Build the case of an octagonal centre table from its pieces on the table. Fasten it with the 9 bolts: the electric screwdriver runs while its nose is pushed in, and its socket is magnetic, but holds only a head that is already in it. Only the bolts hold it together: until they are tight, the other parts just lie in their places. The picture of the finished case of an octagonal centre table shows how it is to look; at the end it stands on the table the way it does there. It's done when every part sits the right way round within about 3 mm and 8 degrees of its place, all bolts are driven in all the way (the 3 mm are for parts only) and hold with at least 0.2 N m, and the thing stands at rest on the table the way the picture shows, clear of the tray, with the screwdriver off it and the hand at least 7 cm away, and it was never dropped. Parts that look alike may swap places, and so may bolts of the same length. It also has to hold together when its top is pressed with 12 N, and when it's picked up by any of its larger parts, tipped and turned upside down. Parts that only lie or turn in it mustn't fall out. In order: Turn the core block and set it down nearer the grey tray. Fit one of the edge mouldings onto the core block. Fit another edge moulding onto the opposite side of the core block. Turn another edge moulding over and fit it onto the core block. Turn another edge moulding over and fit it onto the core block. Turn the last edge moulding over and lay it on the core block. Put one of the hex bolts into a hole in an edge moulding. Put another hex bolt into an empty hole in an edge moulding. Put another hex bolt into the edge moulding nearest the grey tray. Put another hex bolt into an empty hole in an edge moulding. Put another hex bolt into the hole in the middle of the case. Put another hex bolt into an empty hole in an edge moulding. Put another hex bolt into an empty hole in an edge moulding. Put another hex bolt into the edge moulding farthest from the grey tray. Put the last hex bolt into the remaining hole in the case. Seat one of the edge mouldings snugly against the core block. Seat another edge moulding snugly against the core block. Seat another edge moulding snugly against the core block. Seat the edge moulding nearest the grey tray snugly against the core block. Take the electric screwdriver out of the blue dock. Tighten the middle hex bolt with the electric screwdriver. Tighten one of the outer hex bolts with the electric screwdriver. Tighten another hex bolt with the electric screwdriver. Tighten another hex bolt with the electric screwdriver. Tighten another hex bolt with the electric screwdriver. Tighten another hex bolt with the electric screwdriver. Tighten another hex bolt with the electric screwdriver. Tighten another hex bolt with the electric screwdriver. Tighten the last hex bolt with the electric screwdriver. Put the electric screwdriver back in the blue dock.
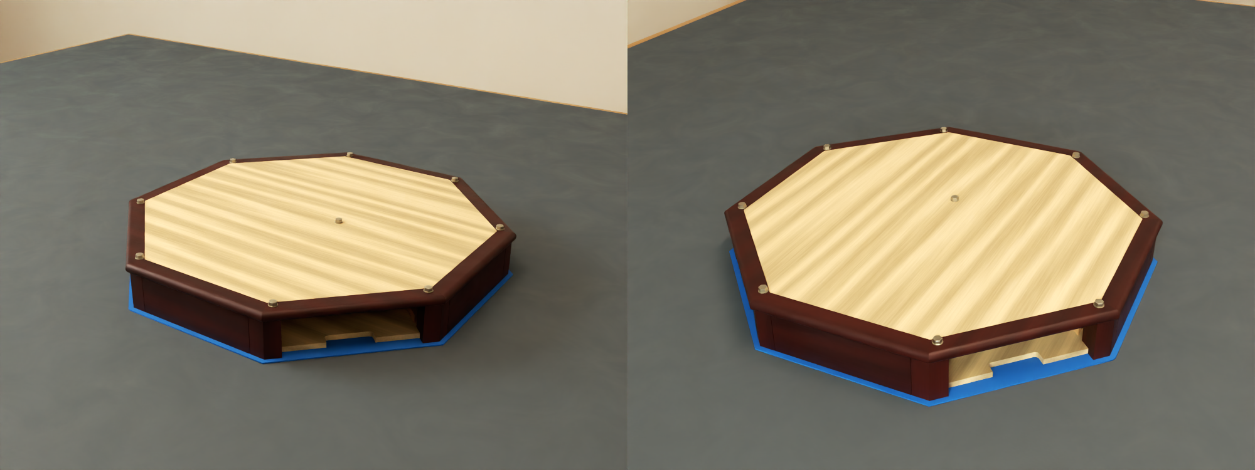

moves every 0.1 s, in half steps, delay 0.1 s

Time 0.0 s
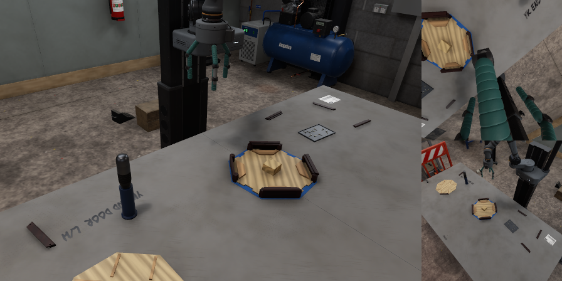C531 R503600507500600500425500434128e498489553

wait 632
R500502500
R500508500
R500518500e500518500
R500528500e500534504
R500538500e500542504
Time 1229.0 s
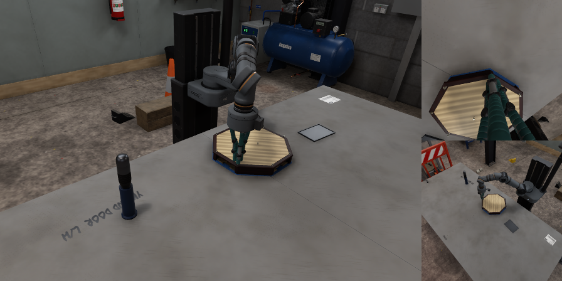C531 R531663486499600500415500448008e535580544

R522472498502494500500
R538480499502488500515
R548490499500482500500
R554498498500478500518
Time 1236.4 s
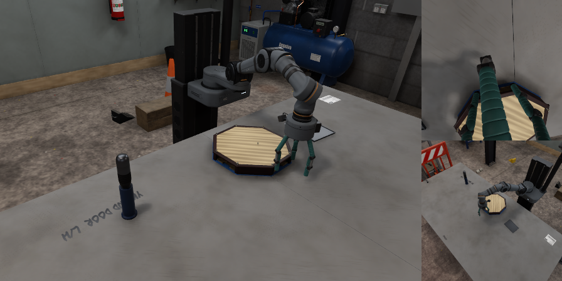C531 R581671486500600500472500404104e560589541

R498500500
R502494496
R505484492
R506466494
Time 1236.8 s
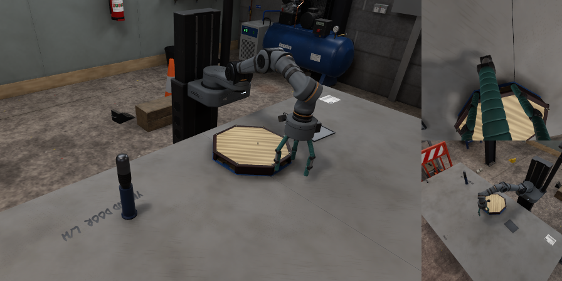C531 R582670486500600500472500404104e560590541

R498452498
R478452500500510500500
R454464499500526500500
R426482501500544500500e469472512
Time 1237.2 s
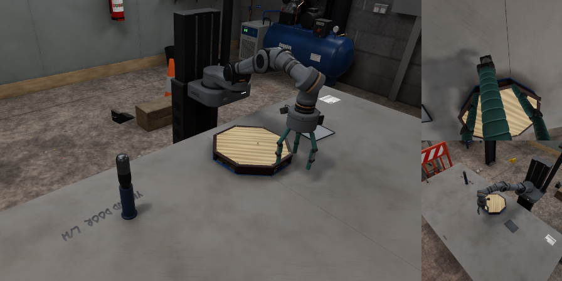C531 R580661485500600500469500405104e559589540

R408494503500558500500
R398498503502566500500
R396500502502568500500
R394502500500568502500
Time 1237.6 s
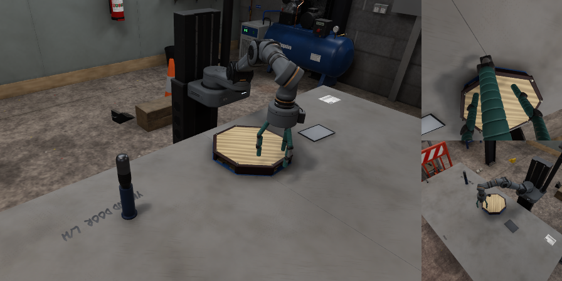C531 R562659486500600500434500425104e550582543

R398500501500566502500
R396498502500566502500
R394500502502568502500
R396502502502568500500
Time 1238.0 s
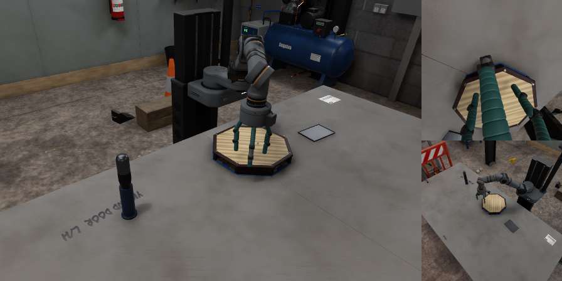C531 R539659486500600500405500468104e539580545

R400502501500564500500
R418510502500552502500
R440522502500538502500
R464534501500524500500
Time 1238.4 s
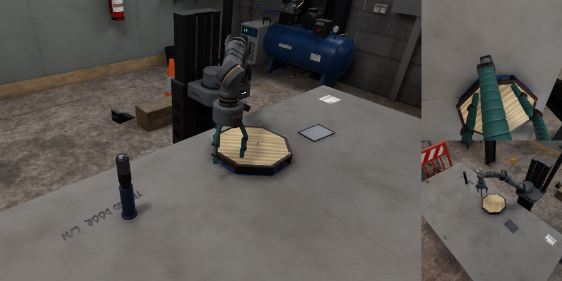C531 R518660486500600501401500515104e527580544

R478540500500514500500e494524496
R490542501500506502500
R500538500
R502526500
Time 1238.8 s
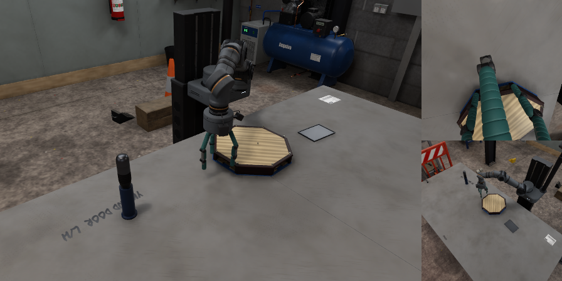C531 R512668486500600501404500528104e525585543

hold
hold
hold
hold
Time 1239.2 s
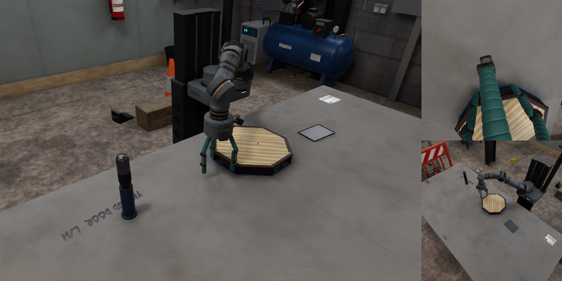C531 R512671486500600501404500527104e526586542

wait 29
R500500502500502500500
R504498506
R505498508
R504498504
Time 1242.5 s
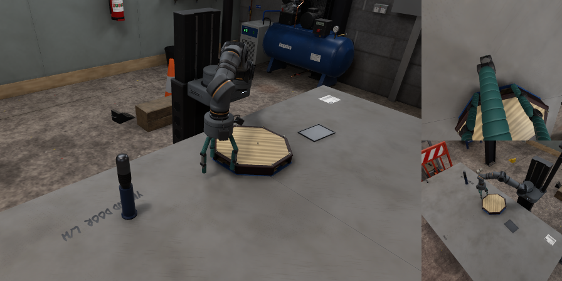C531 R512671487500600501404500528104e526586543

R502500502
R502500502
R502500504
R504500504
